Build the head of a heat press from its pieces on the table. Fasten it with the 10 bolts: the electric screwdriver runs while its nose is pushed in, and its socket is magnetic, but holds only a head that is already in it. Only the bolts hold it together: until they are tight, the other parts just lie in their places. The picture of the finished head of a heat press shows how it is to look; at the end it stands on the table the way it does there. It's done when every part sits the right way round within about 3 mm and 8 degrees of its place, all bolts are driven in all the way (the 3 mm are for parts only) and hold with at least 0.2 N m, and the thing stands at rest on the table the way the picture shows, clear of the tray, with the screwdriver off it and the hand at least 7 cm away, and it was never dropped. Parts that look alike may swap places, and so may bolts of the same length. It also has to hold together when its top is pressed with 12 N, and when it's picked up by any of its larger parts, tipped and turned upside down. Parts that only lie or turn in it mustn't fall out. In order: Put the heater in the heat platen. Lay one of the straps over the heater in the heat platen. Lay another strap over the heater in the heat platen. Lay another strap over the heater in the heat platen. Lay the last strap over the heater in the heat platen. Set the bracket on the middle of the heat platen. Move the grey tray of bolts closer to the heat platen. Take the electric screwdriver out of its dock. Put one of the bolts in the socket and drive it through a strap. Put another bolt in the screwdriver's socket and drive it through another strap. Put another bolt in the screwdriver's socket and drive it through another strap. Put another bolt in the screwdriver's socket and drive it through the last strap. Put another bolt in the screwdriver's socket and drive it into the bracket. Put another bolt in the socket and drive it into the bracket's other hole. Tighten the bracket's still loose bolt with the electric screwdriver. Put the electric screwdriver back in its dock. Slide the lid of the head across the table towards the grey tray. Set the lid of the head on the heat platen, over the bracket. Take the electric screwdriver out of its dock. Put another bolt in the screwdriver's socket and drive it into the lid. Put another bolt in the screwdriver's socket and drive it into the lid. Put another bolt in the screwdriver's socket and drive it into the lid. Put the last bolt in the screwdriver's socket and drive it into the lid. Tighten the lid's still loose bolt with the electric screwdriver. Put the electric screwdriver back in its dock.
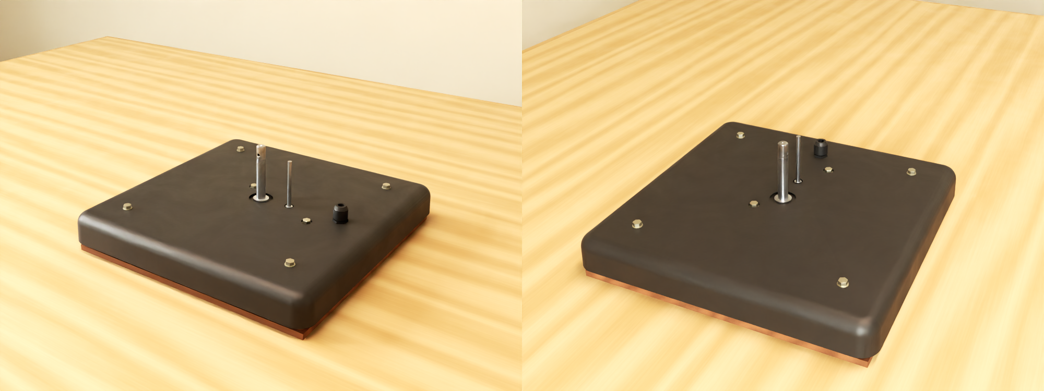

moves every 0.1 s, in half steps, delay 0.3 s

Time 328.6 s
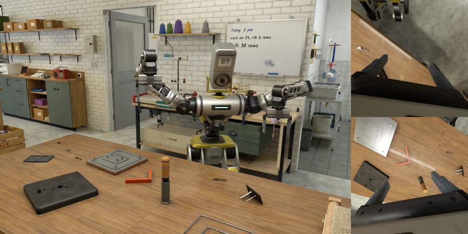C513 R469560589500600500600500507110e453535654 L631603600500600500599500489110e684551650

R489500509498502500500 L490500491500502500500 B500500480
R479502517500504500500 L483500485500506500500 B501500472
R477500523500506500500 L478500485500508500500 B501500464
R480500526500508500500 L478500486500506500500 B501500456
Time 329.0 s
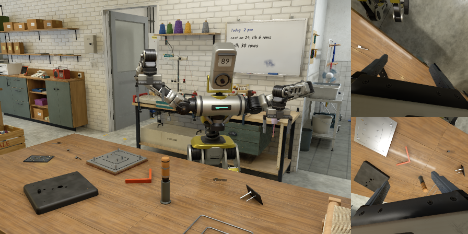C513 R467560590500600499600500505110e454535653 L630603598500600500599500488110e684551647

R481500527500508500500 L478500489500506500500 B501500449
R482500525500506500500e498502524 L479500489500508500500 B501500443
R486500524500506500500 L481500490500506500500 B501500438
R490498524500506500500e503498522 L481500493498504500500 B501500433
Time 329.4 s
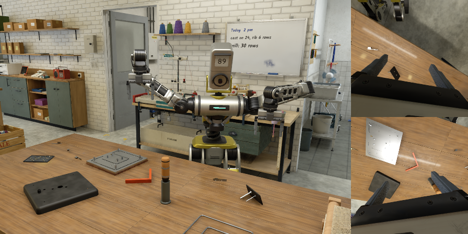C513 R453560608500600499599500488110e448538669 L614603588500600501596500471110e676550630

R490500520 L483500495498504500500 B501500428
R492500519500504500500e507496517 L484498496500504500500 B501500424
R495500516 L486500496500504500500 B501500422
R497498514501502502500 L489500500500504500500 B501500421
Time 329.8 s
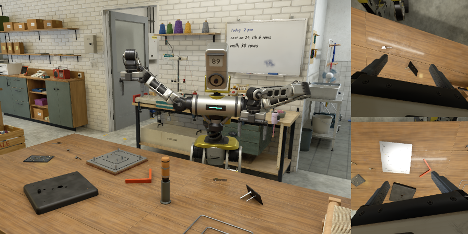C513 R438560637500600499593500464110e448539696 L590603579500600500586500449110e660548607

R498500510502502499500e505496506 L494500501 B501500420
R499500507502502499500 L496500500 B501500420
B501500421
R500500497 L502500499 B501500423
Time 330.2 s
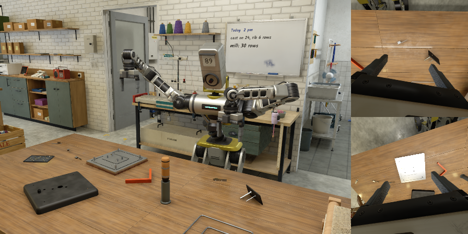C513 R430560672499600499581500441110e456539726 L561603576501600500569500427110e636547585

R499500493 L506500498 B501500426
R499500490500498500500 L509500498 B501500430
R498500487500496500500e491502492 L511500497500496500500 B501500435
R496500483500496500500 L514500496 B501500440
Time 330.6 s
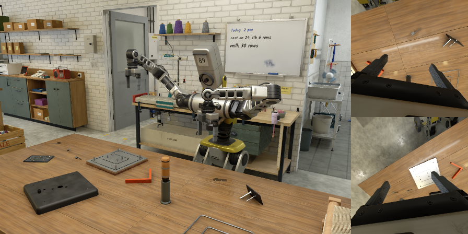C513 R432560705500600500564500423110e471538751 L535603579501600500549500413110e610547570

R495500481500496500500e485502490 L515500494502496501500e519500502 B501500446
R493498478500496500500 L516500492502494501500 B500500453
R489500476500494500500e483498486 L517500492500494500500 B500500460
R490500473500494500500 L520500491500494500500 B501500467
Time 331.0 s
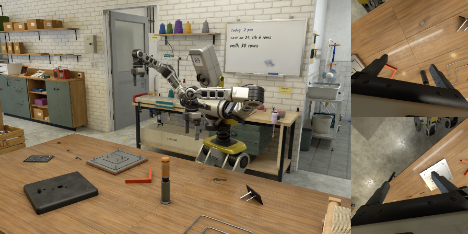C513 R437560727500600499549500413110e485538767 L518603585501600500533500406110e588548562

R488500473500494500500e484494484 L520500488500494500500 B501500475
R487500468500492500500 L523500487500494500500 B500500484
R487500469500492500500 L525500486500492500500 B500500493
R487498469500494500500 L525500486500492500500
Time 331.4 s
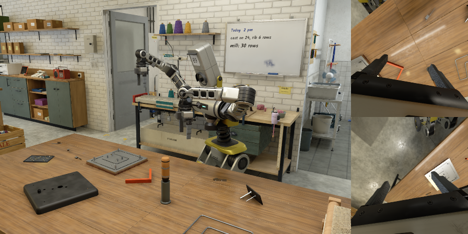C513 R441560736500600499543500410110e493537774 L511603589500600501527501404110e577548559

R489500472500494500500 L519500489500494500500
R493502483 L512500495
R496500494 L505500498
R499500497e495506502 L501500498
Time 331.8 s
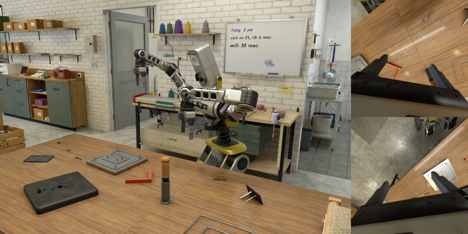C513 R439560732500600500546500411110e493534771 L514603587500600501530501405110e579551557

L501500498
L501500498500498500500
hold
hold
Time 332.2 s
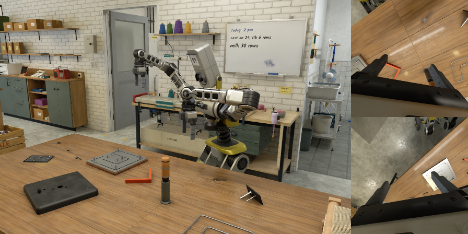C513 R438560730500600500547500412110e491534770 L515603587500600501530500405110e581552557

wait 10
E501501
E516510
E544526
E575544
E593555
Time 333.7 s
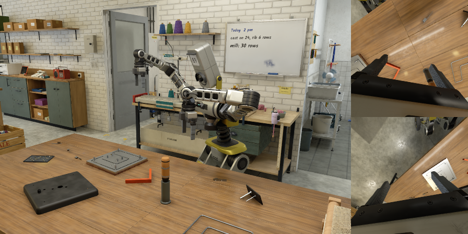C513 R439560730500600499547500412110e491534770 L515603586500600501531500405110e581552557

E590554
E566539
hold
hold
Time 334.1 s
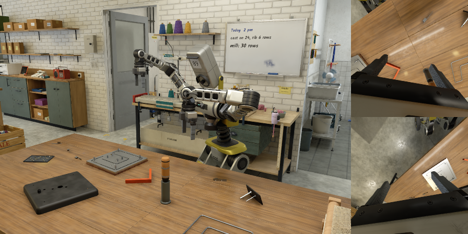C513 R438560730500600499547500412110e491534770 L515603586500600501531500405110e581552557

hold
hold
hold
hold
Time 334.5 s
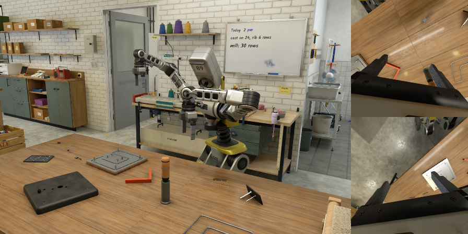C513 R439560730500600499547500412110e491534770 L515603586500600501531500405110e581552557

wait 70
L501502494
L501510480498496501500
L501518463496492505495
L502528440495488506500
L503534422493486507497
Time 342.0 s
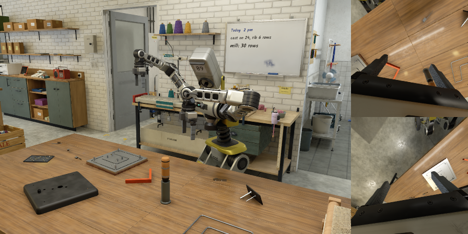C513 R438560730500600499547500412110e491534770 L515604585500600500532500405110e581552557

L502536413493484510500
L501538408493484510496
L501542408493484510500
L502544410491484509496
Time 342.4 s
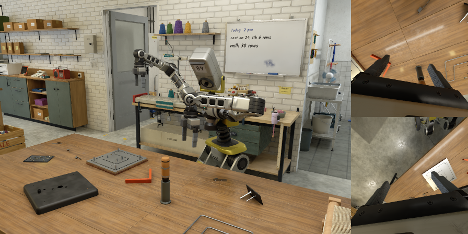C513 R438560730500600499547500412110e491534770 L516610571495600496541498409102e587559555

L501542408491484509500
L501540408493484510497
L501540408493484510500
L501540408491482511496
